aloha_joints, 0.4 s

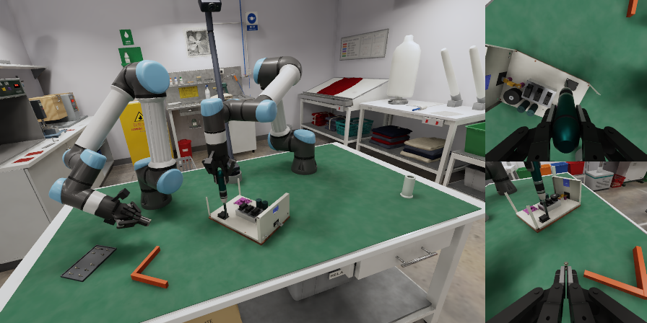R joints -58 -4 137 87 57 33, 382 -434 869, 14 80 -58, 97 -23 -7, 2. L joints 48 19 89 108 90 15, 364 -126 966, 0 0 -100, -55 -84 0, 30. Camera 1167 -251 1360, -89 24 -38, 29 95 -8
[0.845, 0.327, 1.552, 1.879, 1.568, 0.267, 0.35, -1.011, -0.069, 2.388, 1.523, 0.993, 0.581, 0.02]

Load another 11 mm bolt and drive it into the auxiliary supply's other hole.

[0.845, 0.327, 1.564, 1.893, 1.569, 0.267, 0.23, -0.994, 0.006, 2.416, 1.376, 0.892, 0.398, 0.00]
